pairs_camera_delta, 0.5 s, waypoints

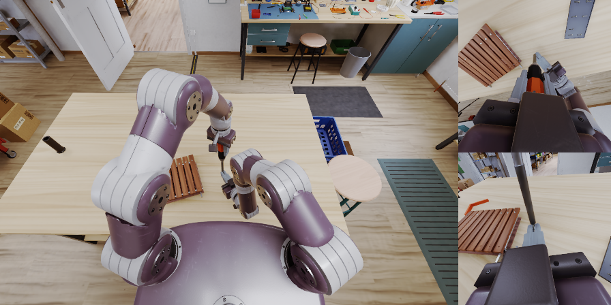R -25 105 928, -47 -54 70, 87 -41 27, 2. L -29 -9 781, -1 56 83, 89 38 -25, 31. Base. Camera 1713, 0 -55 -83

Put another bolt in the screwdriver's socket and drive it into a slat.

R: position x=+0 y=+0 z=+0 rotation rx=+0.1 ry=+0.0 rz=+0.0 grip=-2 | L: position x=+1 y=-2 z=+1 rotation rx=+0.0 ry=+0.0 rz=-0.1 grip=-31 | base forward=+0 left=+0 turn_left=+0.0
